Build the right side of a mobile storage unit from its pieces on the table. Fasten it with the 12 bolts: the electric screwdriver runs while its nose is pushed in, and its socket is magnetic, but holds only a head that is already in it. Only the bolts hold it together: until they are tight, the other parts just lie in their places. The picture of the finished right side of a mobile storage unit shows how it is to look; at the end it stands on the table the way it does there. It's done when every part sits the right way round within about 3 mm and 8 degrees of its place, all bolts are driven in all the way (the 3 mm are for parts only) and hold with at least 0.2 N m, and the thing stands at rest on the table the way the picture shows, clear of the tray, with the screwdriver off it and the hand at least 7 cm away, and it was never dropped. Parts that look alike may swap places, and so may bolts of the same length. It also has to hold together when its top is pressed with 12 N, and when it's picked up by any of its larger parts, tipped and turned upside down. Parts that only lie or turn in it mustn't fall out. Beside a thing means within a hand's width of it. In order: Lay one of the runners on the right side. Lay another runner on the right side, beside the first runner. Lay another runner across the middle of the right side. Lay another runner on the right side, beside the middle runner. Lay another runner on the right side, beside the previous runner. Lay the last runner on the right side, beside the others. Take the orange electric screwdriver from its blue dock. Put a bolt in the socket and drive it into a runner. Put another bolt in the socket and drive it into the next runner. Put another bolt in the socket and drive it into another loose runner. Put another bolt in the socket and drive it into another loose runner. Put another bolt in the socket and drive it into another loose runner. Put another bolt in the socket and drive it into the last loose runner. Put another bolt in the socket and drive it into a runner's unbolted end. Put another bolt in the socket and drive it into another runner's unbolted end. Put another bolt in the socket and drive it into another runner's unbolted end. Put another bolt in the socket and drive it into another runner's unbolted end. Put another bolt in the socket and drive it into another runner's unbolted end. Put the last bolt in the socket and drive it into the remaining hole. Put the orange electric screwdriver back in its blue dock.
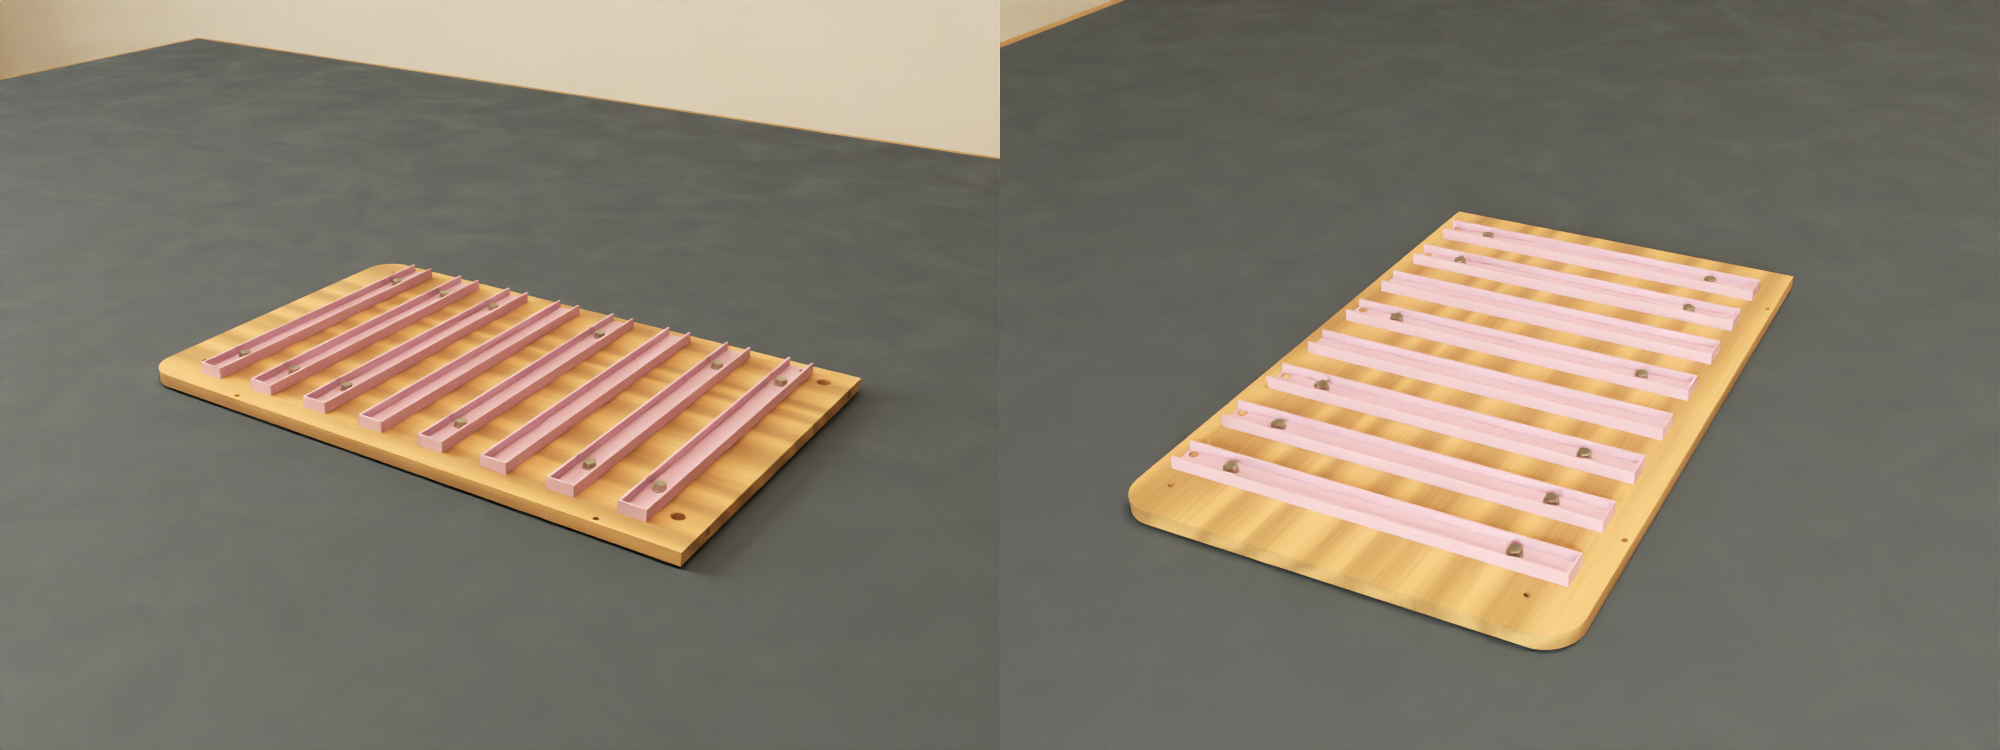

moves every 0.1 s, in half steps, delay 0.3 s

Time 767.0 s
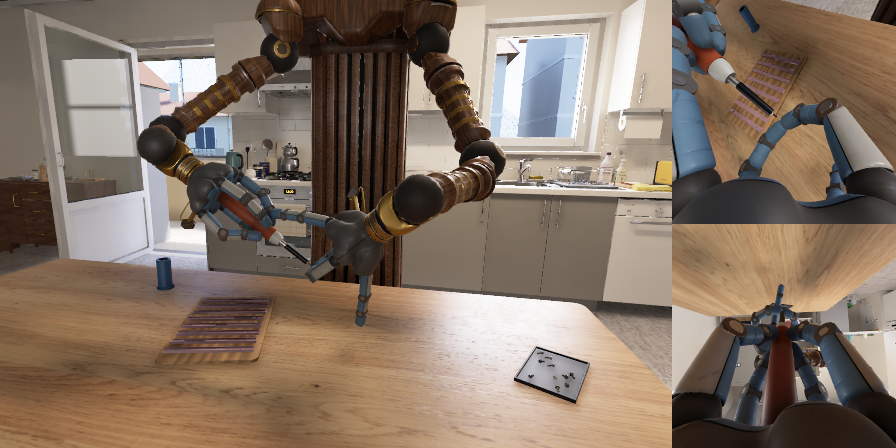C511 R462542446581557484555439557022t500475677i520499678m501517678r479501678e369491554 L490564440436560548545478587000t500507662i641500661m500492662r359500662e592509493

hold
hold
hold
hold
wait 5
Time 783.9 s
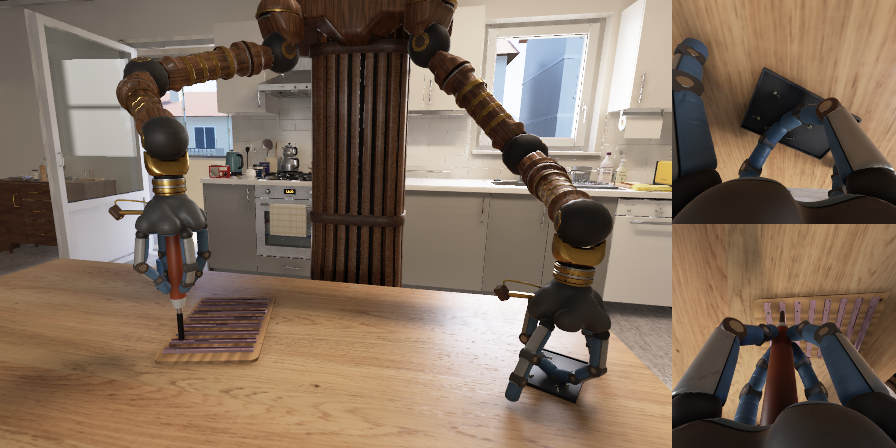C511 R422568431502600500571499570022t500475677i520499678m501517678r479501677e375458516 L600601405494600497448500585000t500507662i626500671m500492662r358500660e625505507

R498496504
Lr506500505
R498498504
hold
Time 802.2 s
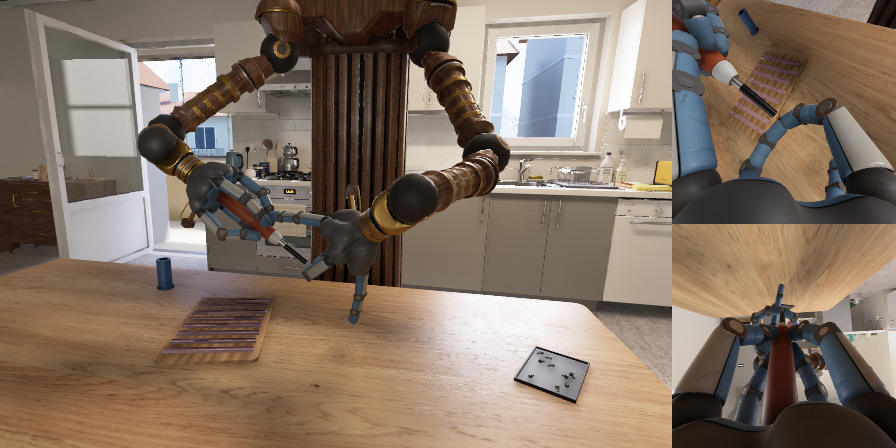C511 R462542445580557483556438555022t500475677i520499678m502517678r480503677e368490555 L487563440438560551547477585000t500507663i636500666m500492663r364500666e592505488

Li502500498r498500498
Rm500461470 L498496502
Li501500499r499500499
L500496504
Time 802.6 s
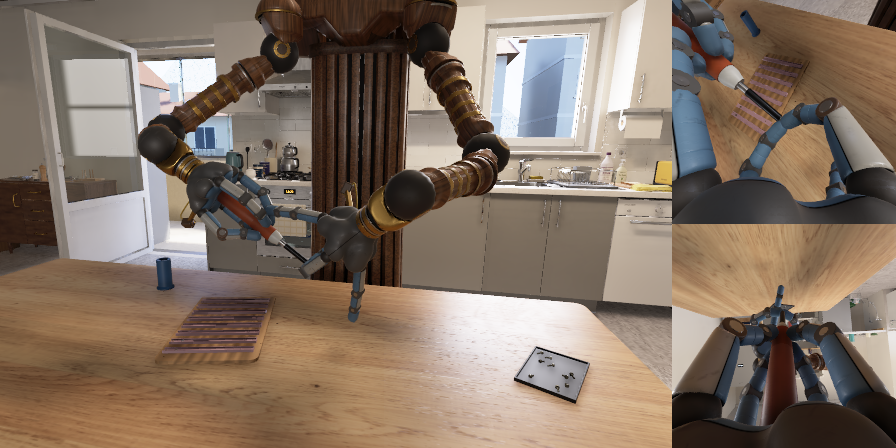C511 R462542446580558483556438555022t500475677i520499678m502517678r480503677e368490555 L486562440438560551547477585000t500508663i639500663m500492663r360500663e592505488

Li501500499
Lt500499500
L500498504
hold
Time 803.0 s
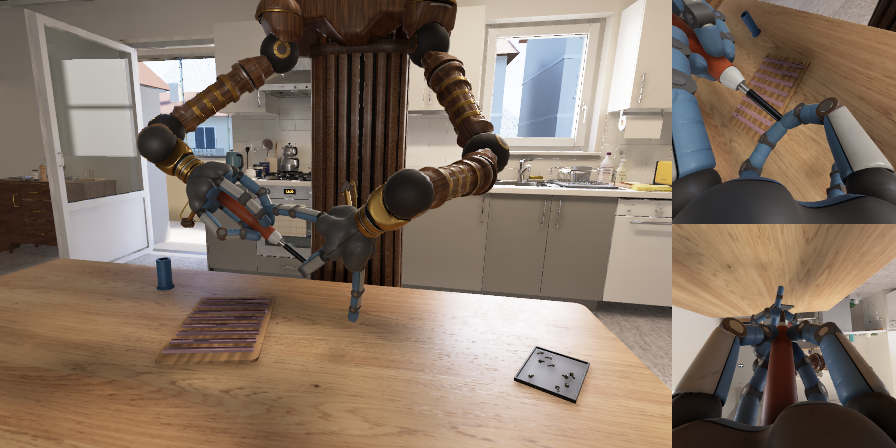C511 R462542446580558483556438555022t500475677i520499678m502517678r480503677e368490555 L486561440438560551547477585000t500508662i640500662m499492663r359500662e592505488

Li501500500
hold
hold
L504502502i501500499
L508506501
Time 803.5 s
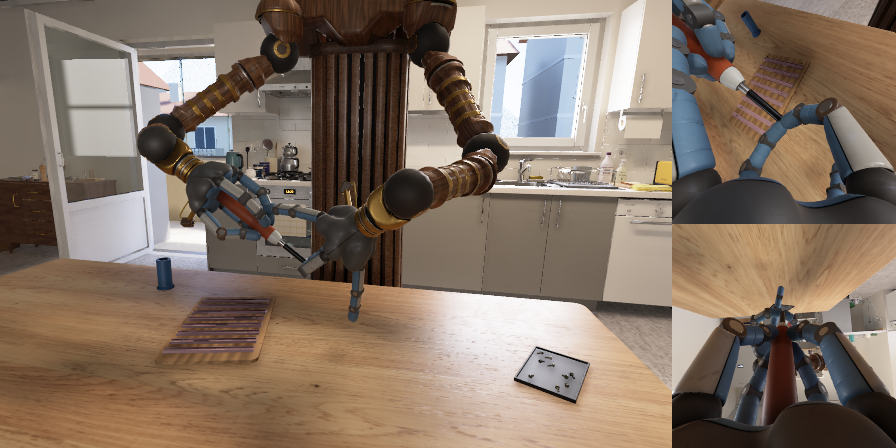C511 R462542446580558483556438555022t500475677i520499678m502517678r480503677e368490555 L486561440438560551547477585000t500507663i642500661m499492663r359500662e592505488

L512508499
L512508499
L512506499
L512506501
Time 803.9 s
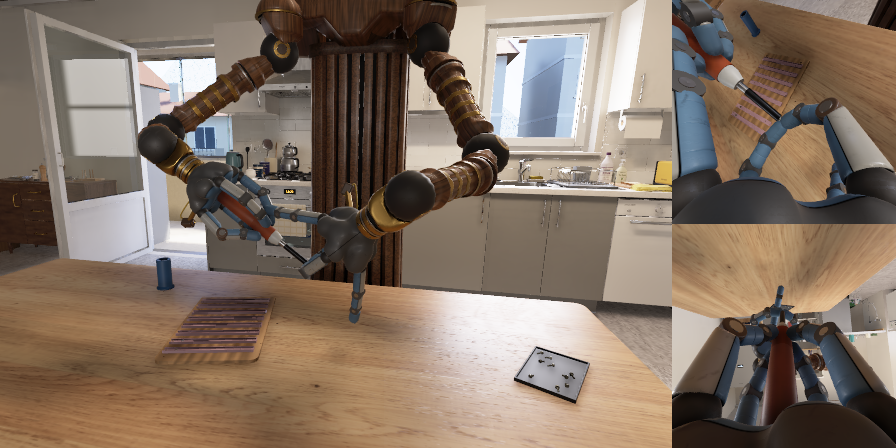C511 R462542446580558483556438555022t500475677i520499678m502517678r480503677e368490554 L487563440438559551547477585000t500507663i641500662m500492663r359500662e592505488

hold
hold
hold
hold
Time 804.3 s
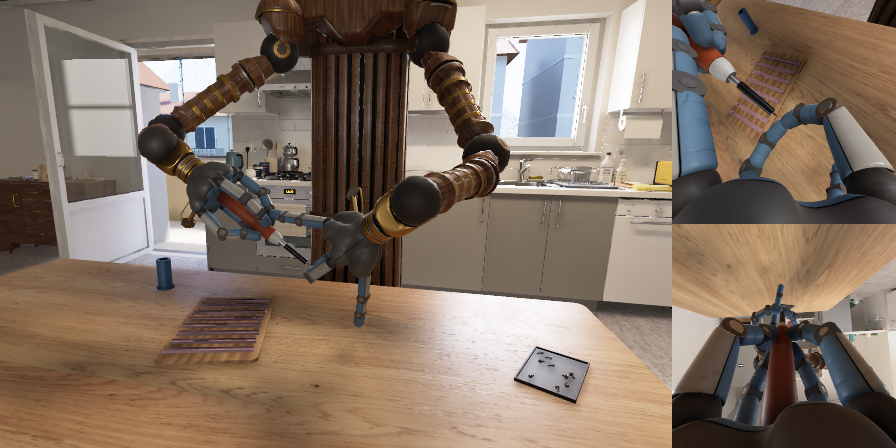C511 R462542446580558483556438555022t500475677i520499678m502517678r480503677e368490555 L489564439437559551547477585000t500507663i641500662m500493663r359500662e592505489

hold
hold
hold
hold
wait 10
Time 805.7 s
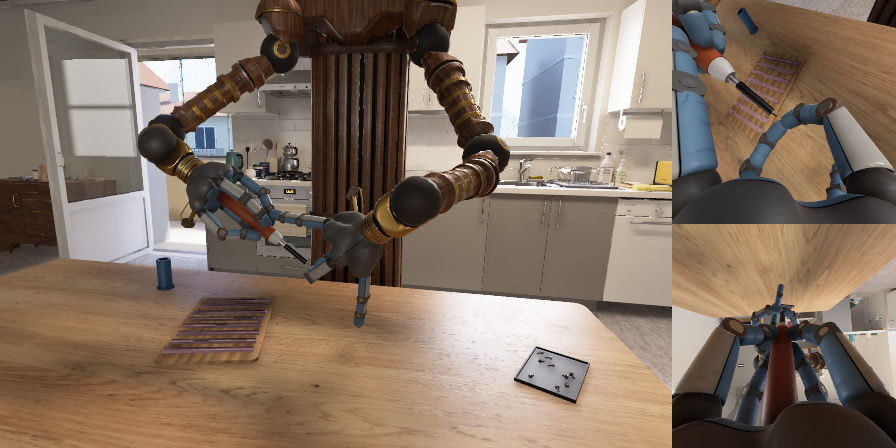C511 R462542446580558483556438555022t500475677i520499678m502517678r480503677e368490555 L489564439438560551547477585000t500507663i641500662m500493663r359500662e592505489

hold
hold
hold
hold
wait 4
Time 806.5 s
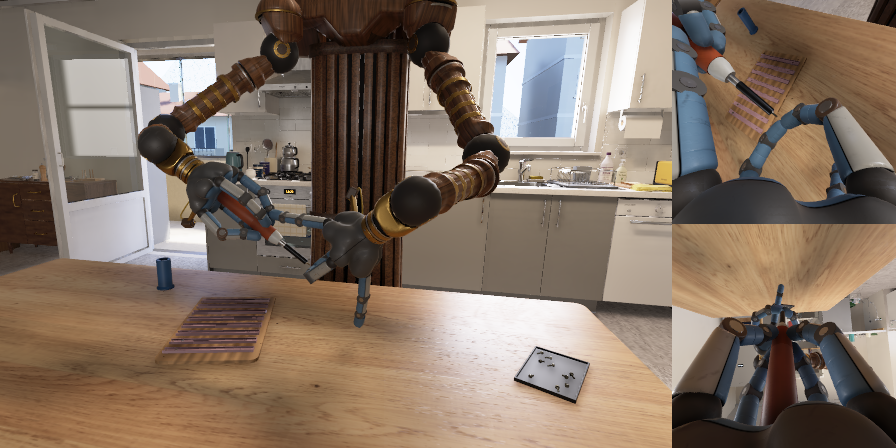C511 R462542446580558483556438555022t500475677i520499678m502517678r480503677e368490555 L489564439438560551547477585000t500507663i641500662m500493663r359500662e592505489

hold
hold
hold
hold
Rt500528482
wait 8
Li504500497r499500499
Lt500502500i505500496m500499500r498500498
Lt500504500m500496500r496500497
Lt500505500i503500497m500495500r496500496
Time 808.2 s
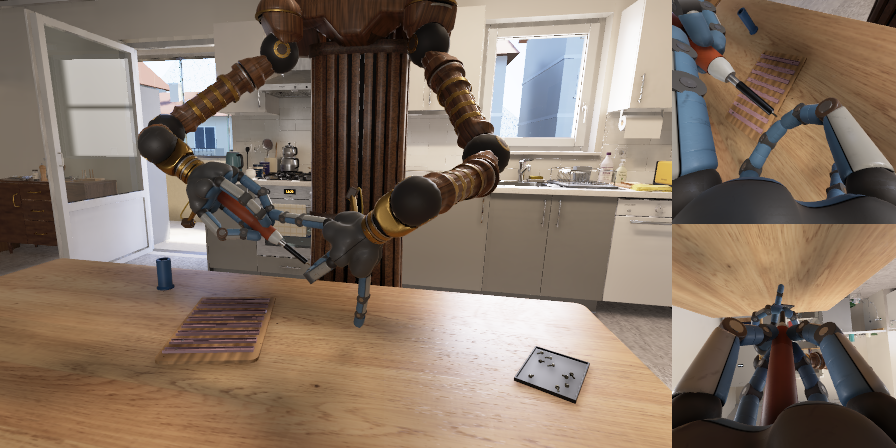C511 R462542446580558483556438555022t500475677i520499678m502517678r480503677e368490555 L489564439438560551547477585000t500507663i642500661m500493663r359500662e592505489

Lr497500497
hold
Li504500497
hold
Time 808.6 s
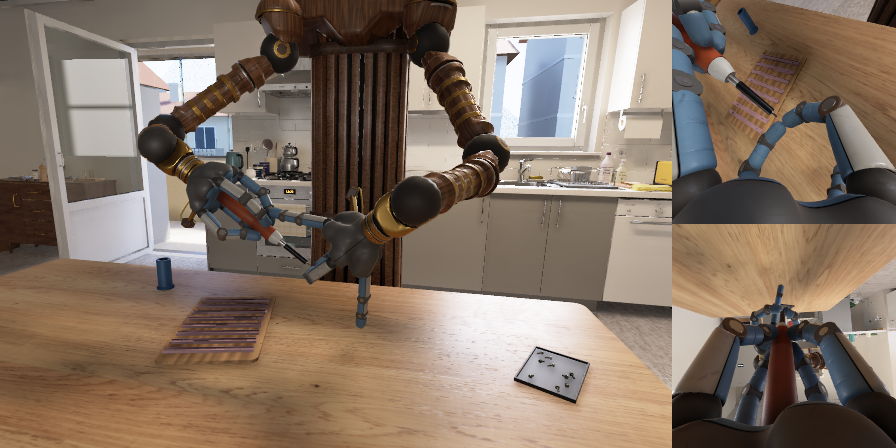C511 R462542446580558483556438555022t500475677i520499678m502517678r480503677e368490555 L489564439438560551547477585004t500512663i643500660m500488663r355500658e592505489

Li503500497
Li501500499
Rr538496471
hold
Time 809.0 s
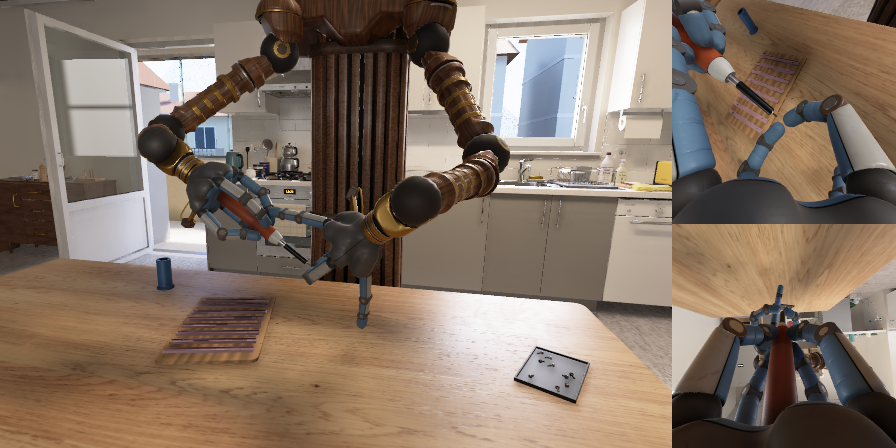C511 R462542446580558483556438555022t500475677i520499678m502517678r480503677e368490555 L489564439438560551547477585005t500512663i646500657m500488663r354500657e592505489

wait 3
R500496502 L504498500
R493494505500500502500 L512496497
R484494505499500506500 L523494492500500498500
R472504500500496518500e482462476 L535498489503496494500
R462514495502494528500 L545502488505490490500
R457518492501492534500 L549508490509484485500
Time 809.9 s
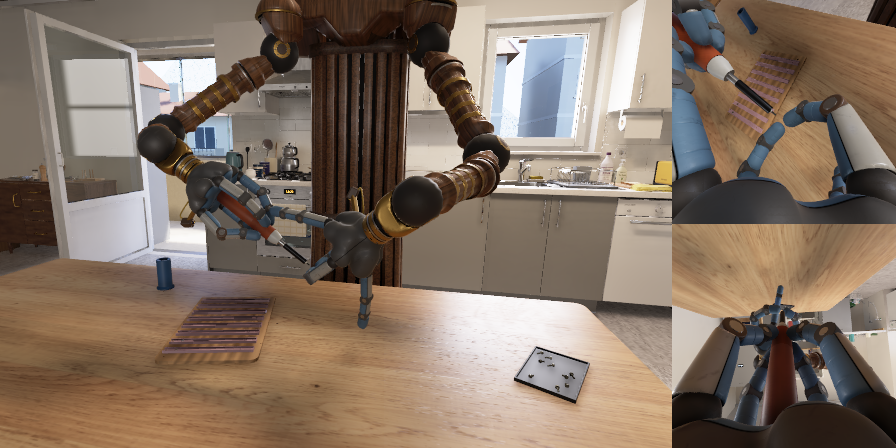C511 R461541446579558483557439555022t500475677i520499678m502517678r480503677e367489555 L491564438438560551547477585005t500512663i646500657m500488663r354500657e593505488

R455518492501492536500 L549510496512478479500e526496504
R456520494503492536500 L546508498512476475500
R456522496503492538500e492440449 L547508496512478475500
R456522494503492538500i459502470m501462471 L545508496512478477500
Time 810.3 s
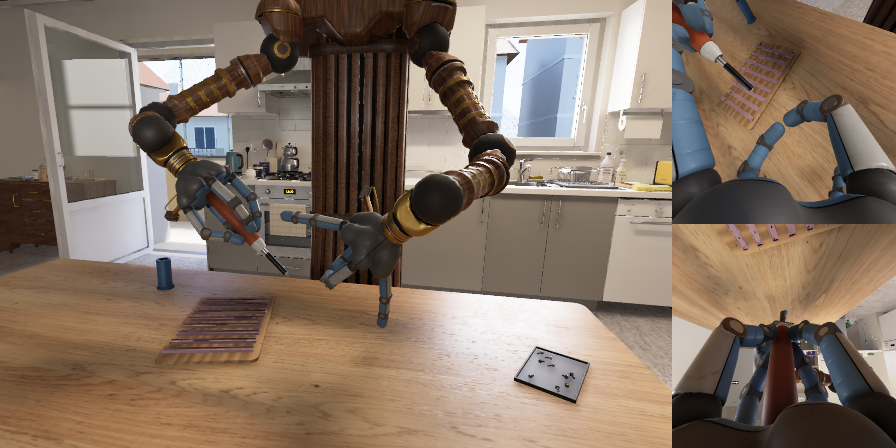C511 R451546444566574487566452558022t500475677i520499678m501517678r480503677e363477547 L500565436439563548536468588005t500512663i646500657m500488663r354500657e599505491

R455522492503492536500 L545508496512476477500
R455522492503492536500e511452447 L542510498512476477500
R457522492505492537500 L542510498510476477500
R457520492505490537500 L545510496510476477500
